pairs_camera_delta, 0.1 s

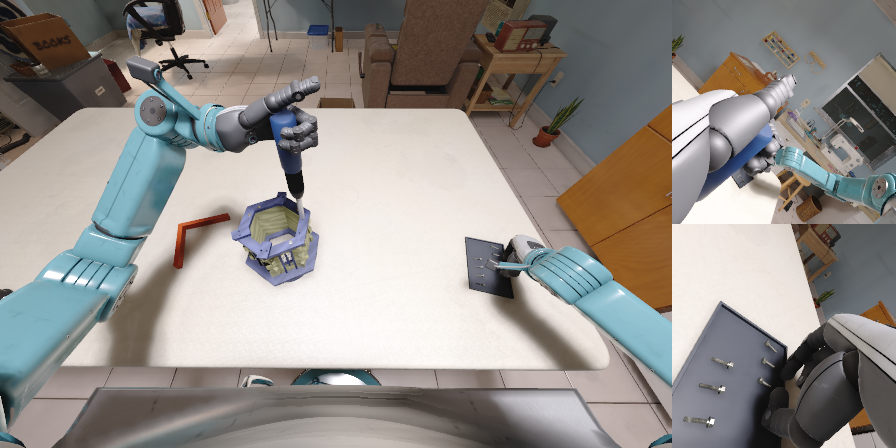R 418 100 558, 10 54 84, 51 -75 42, 4, tips 17 34 106, 18 61 108, 6 44 74. L -40 -90 280, 63 64 -43, -78 51 -38, 0, tips 67 -94 80, 22 -46 81, 5 -41 78. Base. Head 0 55. Camera 526, 0 -57 -82

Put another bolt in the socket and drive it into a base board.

R: position x=+0 y=-1 z=+0 grip=+1 thumb thumb_x=+0 thumb_y=+0 thumb_z=+0 index index_x=+0 index_y=+0 index_z=+0 middle middle_x=+0 middle_y=+0 middle_z=+0 | L: position x=+0 y=+3 z=+6 rotation rx=-1.1 ry=+0.1 rz=+0.0 thumb thumb_x=-3 thumb_y=-2 thumb_z=+0 index index_x=+0 index_y=+0 index_z=-5 middle middle_x=+0 middle_y=+0 middle_z=-6
